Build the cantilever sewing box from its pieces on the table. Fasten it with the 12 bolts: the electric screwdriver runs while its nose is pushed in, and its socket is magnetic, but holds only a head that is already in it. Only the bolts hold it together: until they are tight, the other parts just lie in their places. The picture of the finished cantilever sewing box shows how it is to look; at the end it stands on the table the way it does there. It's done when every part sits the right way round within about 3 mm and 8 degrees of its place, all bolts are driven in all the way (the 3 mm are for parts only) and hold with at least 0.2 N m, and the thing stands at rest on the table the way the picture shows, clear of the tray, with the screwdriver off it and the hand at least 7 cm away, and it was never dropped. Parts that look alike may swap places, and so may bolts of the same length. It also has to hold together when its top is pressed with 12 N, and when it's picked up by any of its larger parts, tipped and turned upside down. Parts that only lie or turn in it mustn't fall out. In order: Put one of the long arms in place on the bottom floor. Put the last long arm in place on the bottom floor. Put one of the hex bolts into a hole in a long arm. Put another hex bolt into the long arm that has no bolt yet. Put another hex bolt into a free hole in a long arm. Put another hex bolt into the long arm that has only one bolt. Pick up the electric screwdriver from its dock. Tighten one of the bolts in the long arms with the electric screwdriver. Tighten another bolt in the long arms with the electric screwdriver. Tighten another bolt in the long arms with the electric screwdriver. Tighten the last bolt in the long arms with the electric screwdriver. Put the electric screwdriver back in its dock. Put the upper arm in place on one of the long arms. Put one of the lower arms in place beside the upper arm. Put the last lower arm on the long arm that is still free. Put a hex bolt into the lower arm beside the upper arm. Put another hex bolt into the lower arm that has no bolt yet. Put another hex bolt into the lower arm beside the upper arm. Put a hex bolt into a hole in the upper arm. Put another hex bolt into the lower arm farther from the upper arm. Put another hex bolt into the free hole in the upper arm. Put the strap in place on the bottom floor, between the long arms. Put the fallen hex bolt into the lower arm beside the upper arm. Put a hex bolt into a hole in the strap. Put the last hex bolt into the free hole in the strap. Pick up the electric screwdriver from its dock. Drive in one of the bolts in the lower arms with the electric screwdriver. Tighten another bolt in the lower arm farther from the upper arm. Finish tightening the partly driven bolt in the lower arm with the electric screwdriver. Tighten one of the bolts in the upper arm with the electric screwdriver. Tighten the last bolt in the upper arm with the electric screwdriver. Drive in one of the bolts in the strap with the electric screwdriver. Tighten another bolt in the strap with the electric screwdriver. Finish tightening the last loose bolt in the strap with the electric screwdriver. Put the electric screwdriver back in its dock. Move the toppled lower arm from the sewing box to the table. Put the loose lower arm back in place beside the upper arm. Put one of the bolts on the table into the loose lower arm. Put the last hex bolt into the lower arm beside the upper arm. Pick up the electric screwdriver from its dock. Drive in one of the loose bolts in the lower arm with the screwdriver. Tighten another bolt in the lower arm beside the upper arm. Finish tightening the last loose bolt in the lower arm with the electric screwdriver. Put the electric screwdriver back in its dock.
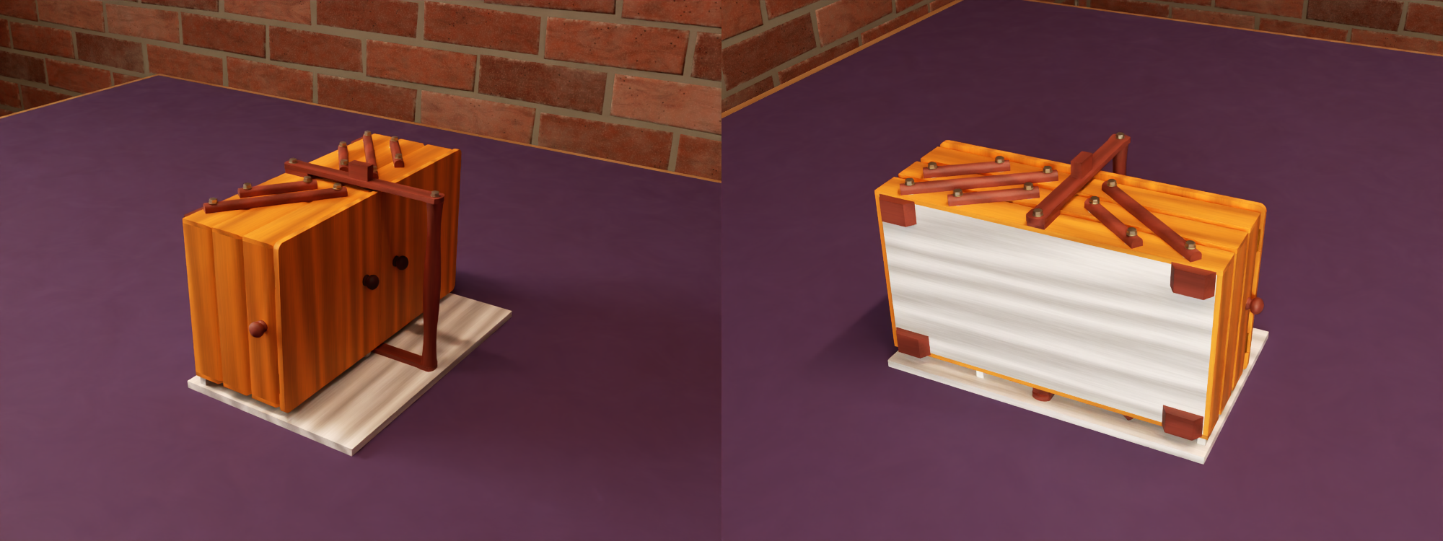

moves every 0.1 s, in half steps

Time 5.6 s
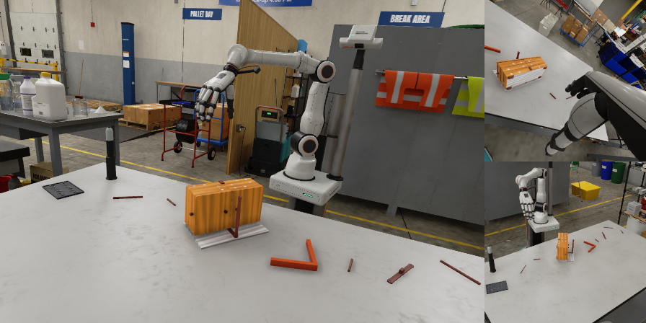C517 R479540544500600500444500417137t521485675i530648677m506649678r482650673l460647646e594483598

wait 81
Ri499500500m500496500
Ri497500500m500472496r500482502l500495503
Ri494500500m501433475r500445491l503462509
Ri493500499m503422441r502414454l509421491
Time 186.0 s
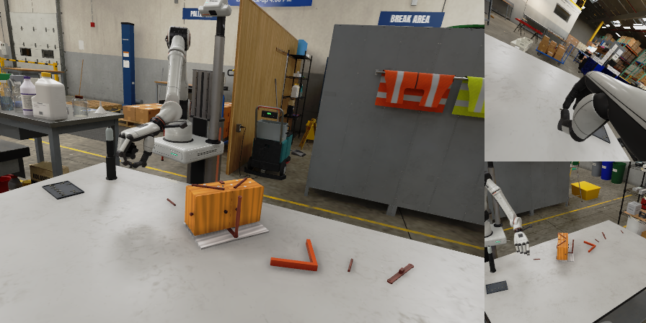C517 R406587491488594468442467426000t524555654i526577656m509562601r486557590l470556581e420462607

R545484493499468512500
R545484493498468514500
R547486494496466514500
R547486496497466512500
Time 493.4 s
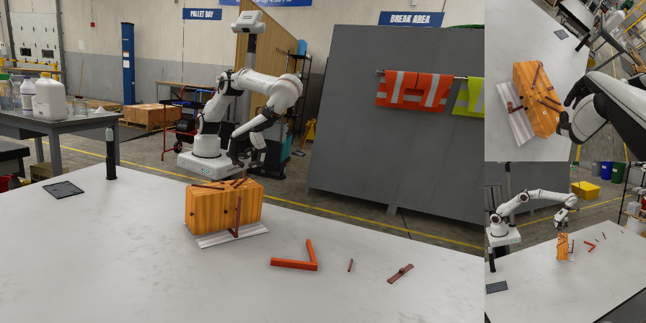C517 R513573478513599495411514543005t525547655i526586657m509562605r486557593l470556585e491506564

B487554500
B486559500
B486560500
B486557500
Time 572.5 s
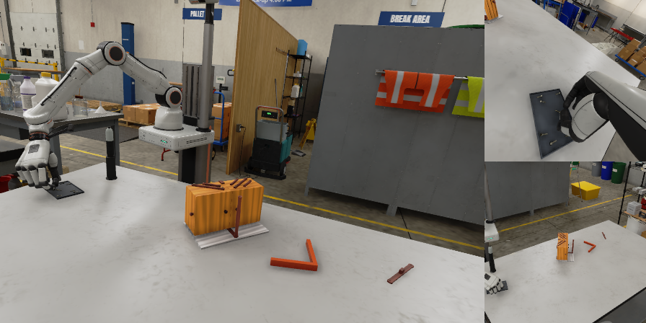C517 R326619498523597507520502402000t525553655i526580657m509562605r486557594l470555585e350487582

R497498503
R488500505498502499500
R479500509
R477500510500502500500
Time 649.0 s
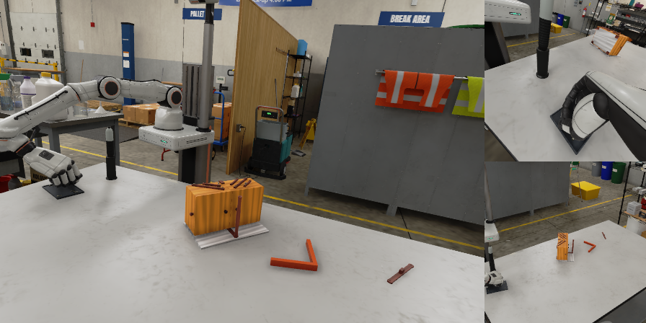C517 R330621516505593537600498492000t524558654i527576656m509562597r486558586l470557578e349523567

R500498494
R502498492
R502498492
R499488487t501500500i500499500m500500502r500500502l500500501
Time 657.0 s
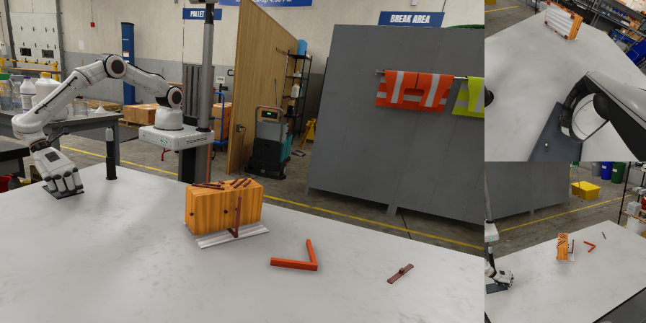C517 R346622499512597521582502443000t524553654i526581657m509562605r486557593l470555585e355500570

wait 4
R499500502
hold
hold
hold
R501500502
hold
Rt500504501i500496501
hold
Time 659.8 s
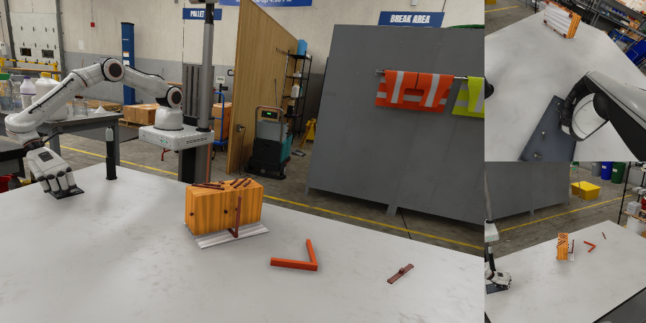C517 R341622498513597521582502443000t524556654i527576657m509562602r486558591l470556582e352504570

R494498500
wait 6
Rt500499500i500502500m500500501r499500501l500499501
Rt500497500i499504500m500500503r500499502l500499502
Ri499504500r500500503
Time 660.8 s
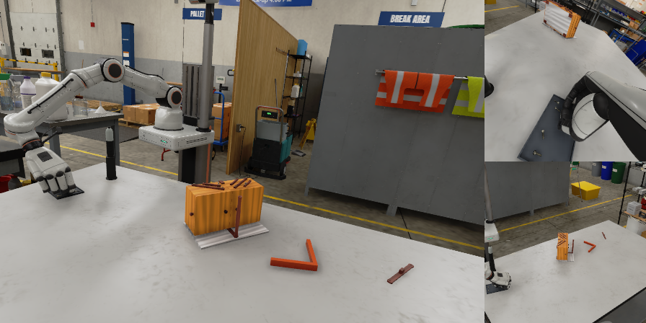C517 R340622497512597521582502443000t524555654i526578657m509562603r486557592l470555583e352504570

Rr500500502l500500502
hold
R498494499
R495486495
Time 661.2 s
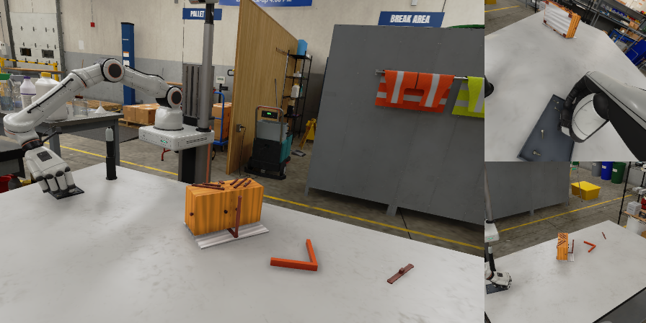C517 R340621497512597521582502443000t524553654i526580657m509562605r486557594l469555585e352504570

R491482487
R488486482
R489494487
R495498495
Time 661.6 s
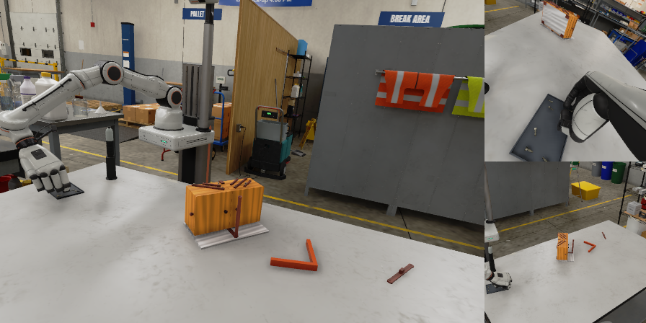C517 R337619494513597521582502443000t524553654i526580657m509562605r486557594l469555585e351507569

hold
hold
hold
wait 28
R490498506500504500500
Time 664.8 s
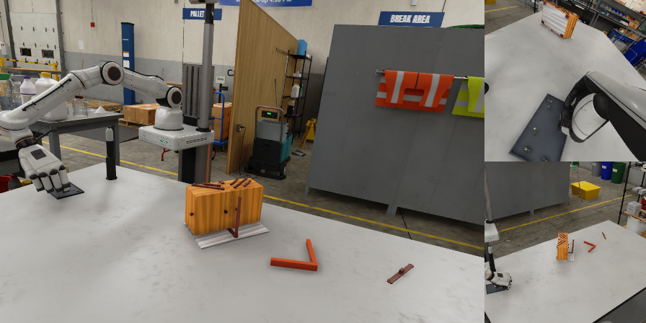C517 R337619494512597521582502443000t524553654i526580657m509562605r486557594l469555585e351508569

R477500510500508500500
R462500519498512499500
R452498525498514499500
R445498527500516500500
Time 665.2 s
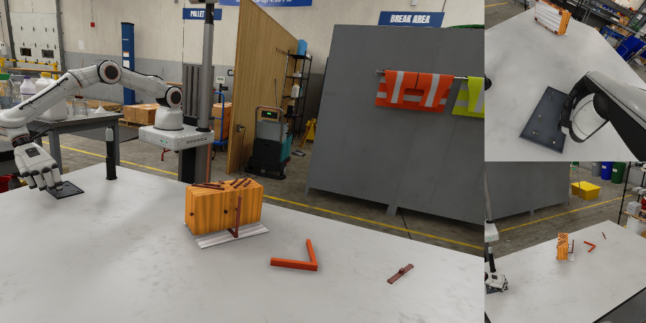C517 R328619498515597519576501435000t524553654i526580657m509562605r486557594l469555585e348507572

R441500530500518500500
R441500530500518500500
R445498527499516502500
R455498521499512502500
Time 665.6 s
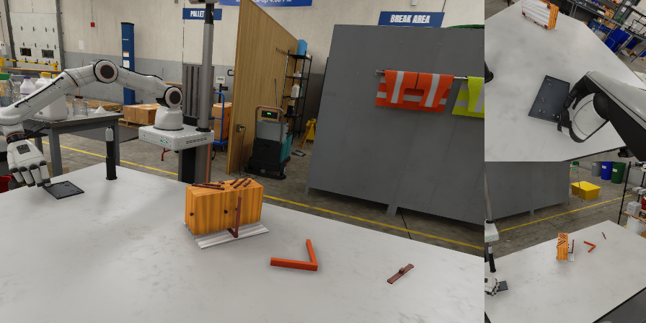C517 R316619503517597517567501426000t524553654i526580657m509562605r486557594l469555585e342507578

R464498518499510502500
R479498511500506500500
hold
hold
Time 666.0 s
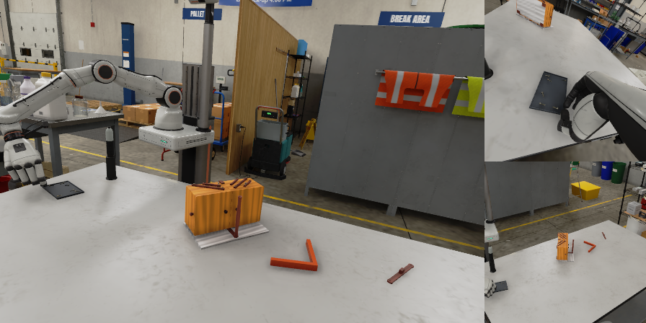C517 R312619505518597516564501423000t524553654i526580657m509562605r486557594l469555585e339507580

R502498501501500502500
hold
R501498502500500500500
R501498502
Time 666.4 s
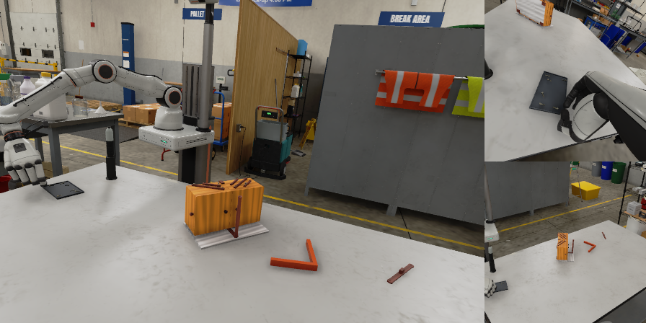C517 R312619505518597517564501423000t524553654i526580657m509562605r486557594l469555585e340507580

hold
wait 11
R503498503501500502500
R513498507505498505500
R522500512510496509500
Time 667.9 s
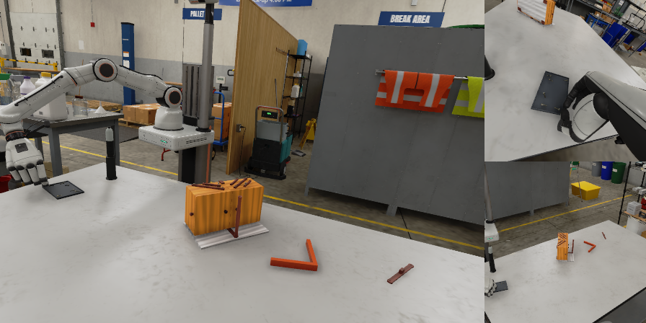C517 R313619506516597518565504424000t524553654i526580657m509562605r486557594l469555585e341505579

R522506512512496509500
R516510508508498508500
R509510506
R503506503
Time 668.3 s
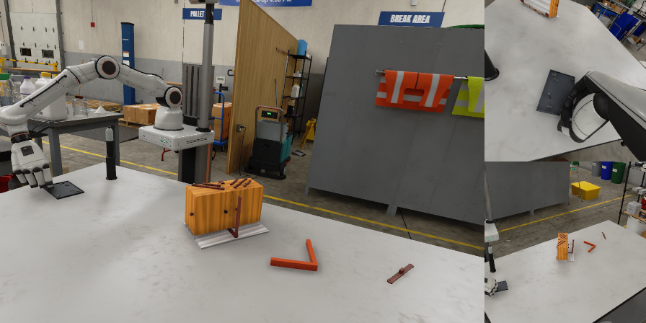C517 R316622508510596525565512425000t524553654i526580657m509562605r486557594l469555585e344502578

R499502502
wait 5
R499500502
hold
R501500502t500499501
hold
hold
hold
hold
Rt500504500i501496500
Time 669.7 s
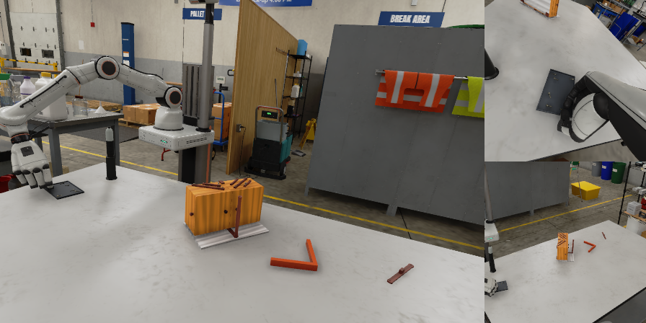C517 R316622508510596524565512425000t524553654i526580657m509562605r486557594l469555585e343503578

Ri501495500
Rt500504500
Rt500499501i499500500
Rt500499500i500499499m500500499r500500499l501500499
Rm500500498r500500498l501500498
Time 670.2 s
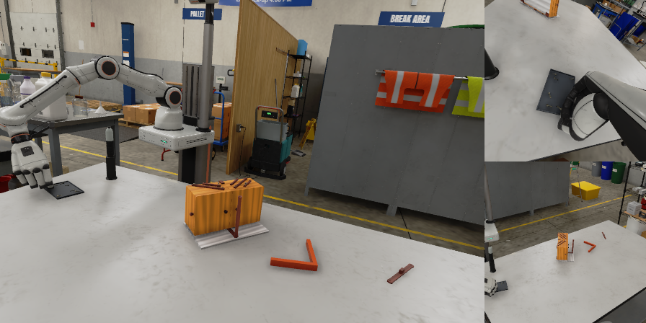C517 R316622508510596524565512425000t525557654i526576656m509562604r486557593l470556584e343503578

hold
R502498501m500500498r500500498
R504496499l500500499
R507496498
R509498496
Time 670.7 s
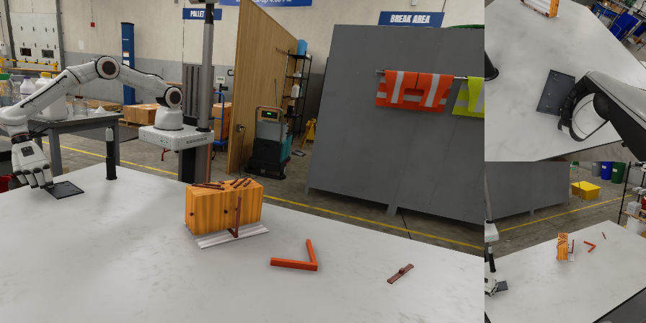C517 R316622508510596525565512425000t525556654i527576656m509562603r486557591l470556582e344502578

R509498496
R509498496
R509498498
R509498498
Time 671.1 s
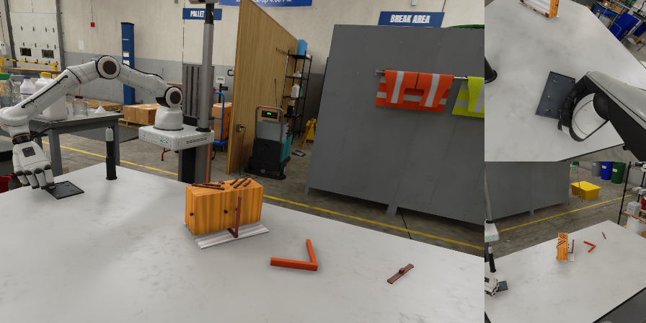C517 R318622507510596525565512425000t525556654i527576656m509562602r486557591l470556582e345502577

hold
hold
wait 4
Rt500499500i500502500m499500501r500500501l500500501
Rt500498501i499504501m499500502r500500502l500500502
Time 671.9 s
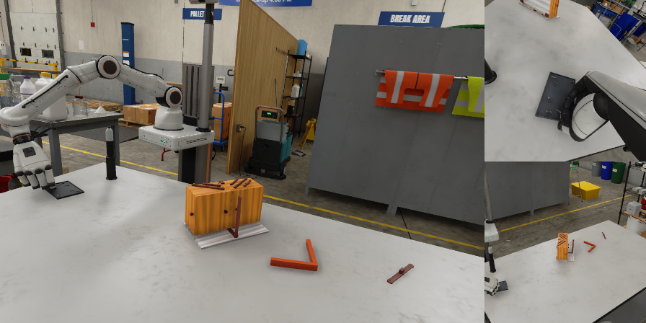C517 R319622506510596524565512425000t524556654i527577656m509562603r486557592l470556583e345502577

Rt500497501i499504501m500500503r500500503
Ri499503500m500500502
hold
R498494499499500498500
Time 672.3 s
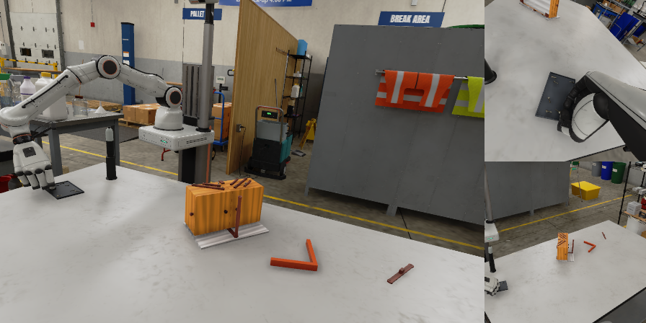C517 R319622506510596524566512425000t524553655i526580656m509562605r486557594l470556584e345502577

R490486497490502491500
R483482494485506488500
R480486491490504491500
R484494490
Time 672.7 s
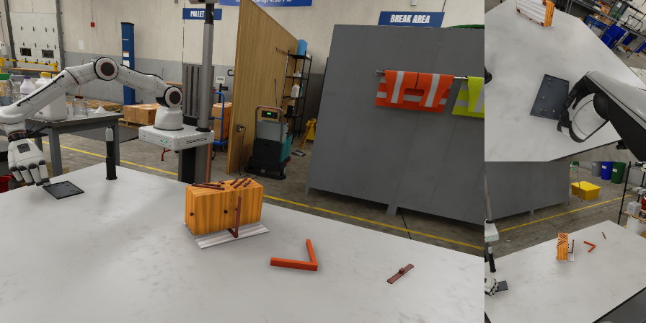C517 R316619504517597517564502424000t524553655i526580656m509562605r486557594l470556584e342504579

R493498494499500498500
hold
hold
R501500502
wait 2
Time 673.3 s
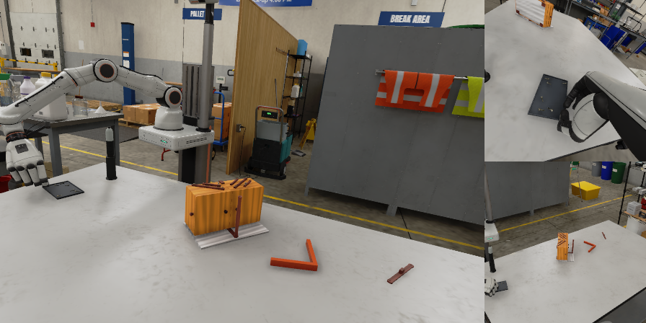C517 R315619503518597516564501423000t524553655i526580656m509562605r486557594l470556584e341506579

hold
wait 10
R500498506500504500500
R502498515500514500500
R503498521500520500500
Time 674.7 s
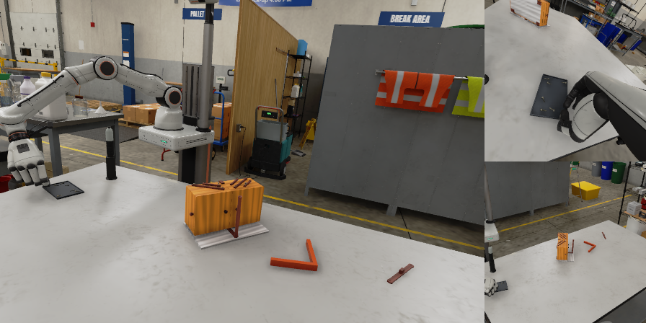C517 R315619504519597516561501420000t524553655i526580656m509562605r486557594l470556584e341503580

R500498523499522502500
R499498518499516502500
R501498511500508500500
hold
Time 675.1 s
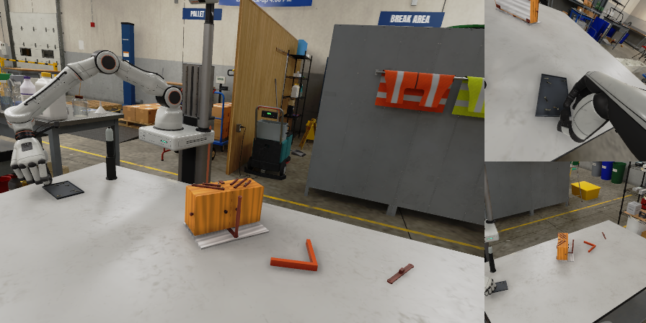C517 R315619508520597513551501414000t524553655i526580656m509562605r486557594l470556584e342497583

hold
hold
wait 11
R503498503501500502500
R515498506507500504500
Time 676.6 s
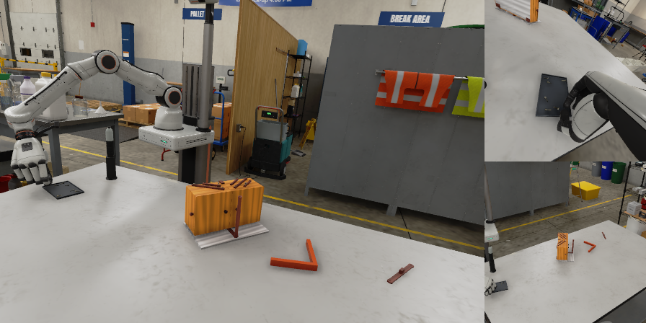C517 R316619508519597515550503414000t524553655i526580656m509562605r486557594l470556584e342496583

R523500508513500507500
R521506507513500507500
R515512506509498506500
R507512504
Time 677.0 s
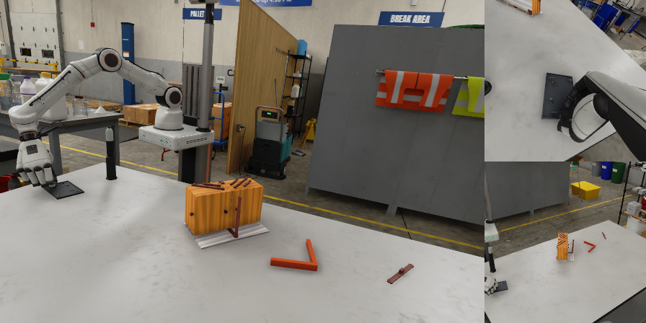C517 R319622510515596522551512415000t524553655i526580656m509562605r486557594l470556584e345494581

R504506501
R499502502500500500500
hold
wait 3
Rt499504500i500497501
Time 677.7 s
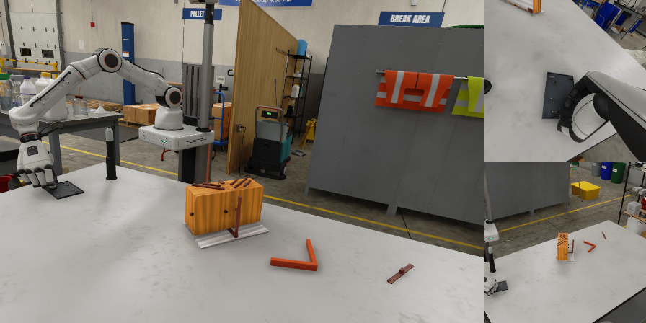C517 R319622510515596523551512415000t525553655i526580656m509562605r486557594l470556584e345495581

Rt500505500i501496501
R502498501t500505500i501495500
R504498499t500500499i500499499
R504496499m500500499r500500498l500500499
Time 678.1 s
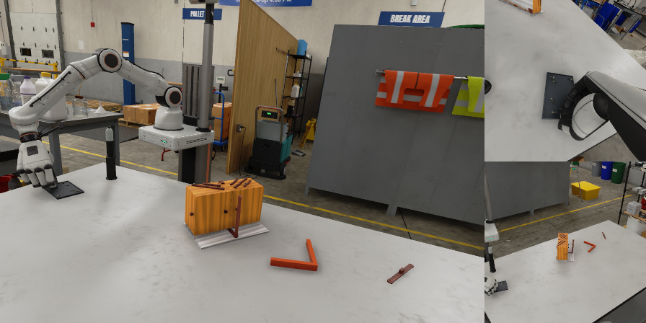C517 R320622510515596523551512415000t524556655i527577657m509562605r486557594l470556584e345495581

R504496499m500500498
R505498497r500500498l501500498
R505498497m500500498r500500498
R504498499
